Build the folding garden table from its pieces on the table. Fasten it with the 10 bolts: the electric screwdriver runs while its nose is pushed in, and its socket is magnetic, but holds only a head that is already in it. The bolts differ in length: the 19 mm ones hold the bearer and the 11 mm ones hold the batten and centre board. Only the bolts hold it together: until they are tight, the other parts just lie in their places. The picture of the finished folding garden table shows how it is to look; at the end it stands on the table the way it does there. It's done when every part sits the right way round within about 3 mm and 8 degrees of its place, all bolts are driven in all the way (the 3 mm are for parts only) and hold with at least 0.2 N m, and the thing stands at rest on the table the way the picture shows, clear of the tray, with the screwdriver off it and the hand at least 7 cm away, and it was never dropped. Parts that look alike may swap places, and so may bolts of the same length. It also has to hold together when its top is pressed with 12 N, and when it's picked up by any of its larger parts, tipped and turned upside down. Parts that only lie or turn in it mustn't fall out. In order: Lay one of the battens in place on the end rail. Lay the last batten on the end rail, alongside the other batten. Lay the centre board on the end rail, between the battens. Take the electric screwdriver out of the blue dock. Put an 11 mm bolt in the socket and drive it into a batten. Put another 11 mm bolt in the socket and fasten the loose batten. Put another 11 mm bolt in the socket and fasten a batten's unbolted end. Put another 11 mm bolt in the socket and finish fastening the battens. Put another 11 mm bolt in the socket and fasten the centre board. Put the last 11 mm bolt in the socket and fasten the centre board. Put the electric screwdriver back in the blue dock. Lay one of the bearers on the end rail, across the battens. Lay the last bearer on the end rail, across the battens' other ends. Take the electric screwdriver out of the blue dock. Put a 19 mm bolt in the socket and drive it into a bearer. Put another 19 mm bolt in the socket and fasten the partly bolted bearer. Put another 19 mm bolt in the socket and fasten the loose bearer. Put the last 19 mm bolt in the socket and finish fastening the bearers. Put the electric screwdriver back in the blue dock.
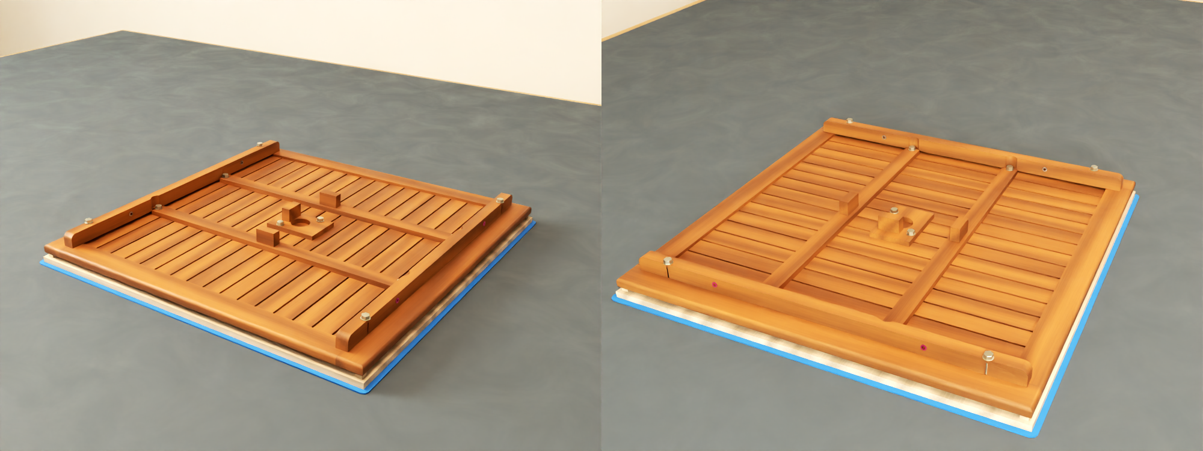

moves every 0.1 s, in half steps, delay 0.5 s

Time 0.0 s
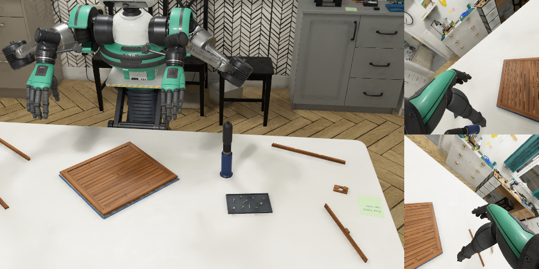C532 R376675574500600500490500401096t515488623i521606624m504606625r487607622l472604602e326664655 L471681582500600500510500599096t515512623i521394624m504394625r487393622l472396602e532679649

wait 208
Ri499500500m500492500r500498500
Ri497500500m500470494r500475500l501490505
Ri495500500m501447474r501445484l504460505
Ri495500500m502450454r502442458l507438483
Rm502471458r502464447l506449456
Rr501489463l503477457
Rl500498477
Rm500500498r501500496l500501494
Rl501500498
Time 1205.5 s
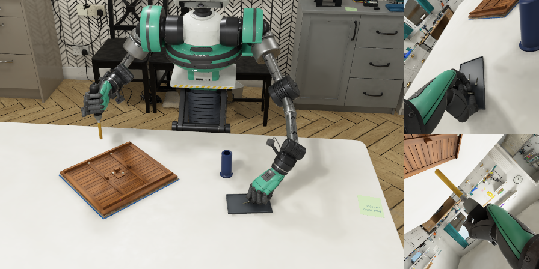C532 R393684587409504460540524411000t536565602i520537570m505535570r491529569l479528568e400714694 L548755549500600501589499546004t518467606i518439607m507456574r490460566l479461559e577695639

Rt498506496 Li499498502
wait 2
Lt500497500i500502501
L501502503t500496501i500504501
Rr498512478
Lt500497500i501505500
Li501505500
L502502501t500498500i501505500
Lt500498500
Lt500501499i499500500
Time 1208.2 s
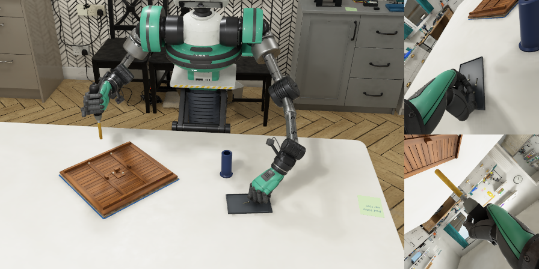C532 R393684587409504460540524411000t536565602i520537570m505535570r491529569l479528568e400714694 L548755549501600501589499546000t518461606i519448607m507456565r490459558l479460553e577695639

L500480500t500496499
L502484501r500499500
Rt498506496 L501490503
hold
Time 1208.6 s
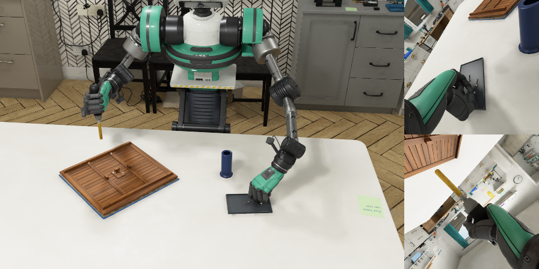C532 R393684587409504460540524411000t536565602i520537570m505535570r491529569l479528568e400714694 L548753549501600501589499546000t518461606i519448607m507455564r490459557l478459552e578695639

hold
L500498500
hold
hold
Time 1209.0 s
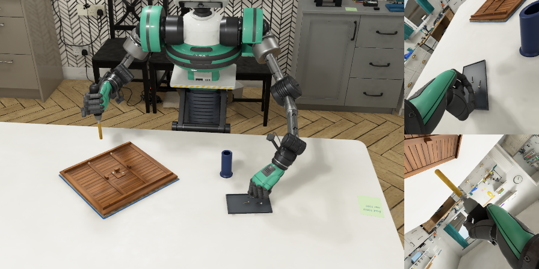C532 R393684587409504460540524411000t536565602i520537570m505535570r491529569l479528568e400714694 L548750549501600501589499546000t518461606i520448608m507455564r490458557l478459552e579695639

hold
hold
L500500500
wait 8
Lt501497499
Rr499512478
hold
Rl498512476
Ri500508484
hold
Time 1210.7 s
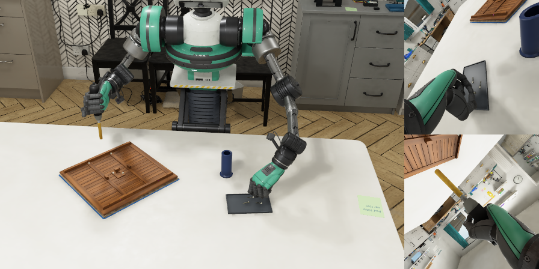C532 R393684587409504460540524411000t536565602i520537570m505535570r491529569l479528568e400714694 L548749549501600501589499546000t518461606i520448608m507455564r490457557l478459552e579695639

Rt497505497
Rl499512476
Rl498512476
hold
Rr498512478
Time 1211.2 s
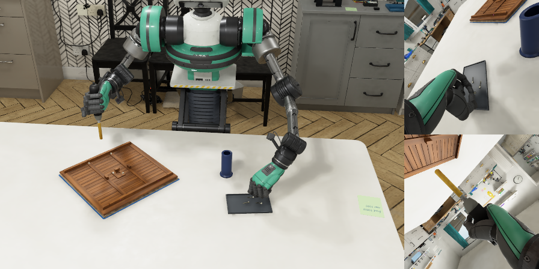C532 R393684587409504460540524411000t536565602i520537570m505535570r491529569l479528568e400714694 L548749549501600501589499546000t518461606i520448608m507455564r490457557l478459552e579695639

Li501504497
R506496502499502497500 L499496502
R516494505497506493500 L498494503
R536488511492510487500 L495490504503498499500
R556482517488516482500 L491484506506494502500
R571478520484522477500 L485474509508492503500
R579482522483526475500 L481468511511490502500
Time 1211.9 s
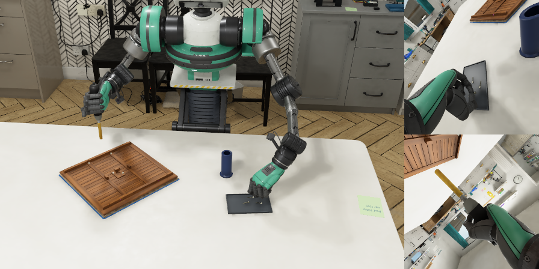C532 R393684587409504460540524411000t536565602i520537570m505535570r491529569l479528568e400714694 L548749549501600501589499546000t518461606i520448608m507455564r490457557l478459552e579695639

R585490524480526475500 L478464512512488503500
R592500524479524477500 L475460513512486503500
R599510524475524479500 L474460514512486503500
R602514523474524481500t498505497l499513477 L474462514514486504500
